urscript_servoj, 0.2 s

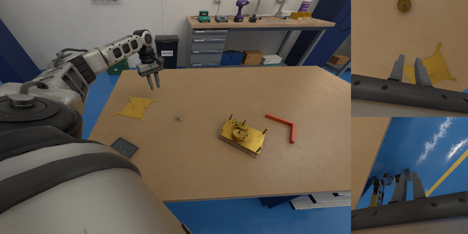R joints 90 63 -79 107 93 -101 43, 419 -300 237, 0 0 -100, 0 -100 0, 14. L joints 62 69 -53 65 86 -94 -111, 453 515 152, 3 -16 -99, -97 24 -7, 23. Torso joints 394. Base. Head 42 45. Camera 100 55 509, 52 48 -71, 68 -74 0
servoj([1.5669, 1.1078, -1.3713, 1.8592, 1.6297, -1.7600, 0.7542]) # right
rq_move(223) # right
servoj([1.0760, 1.1970, -0.9308, 1.1348, 1.5089, -1.6410, -1.9396]) # left
rq_move(201) # left
set_torso([0.394])
set_base([0.000, 0.000, 0.0000])
set_head([0.7410, 0.7870])

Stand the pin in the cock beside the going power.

servoj([1.0581, 1.1928, -0.9181, 1.1231, 1.5338, -1.6363, -1.7977]) # left
set_base([0.000, 0.000, 0.0002])
set_head([0.7393, 0.7870])
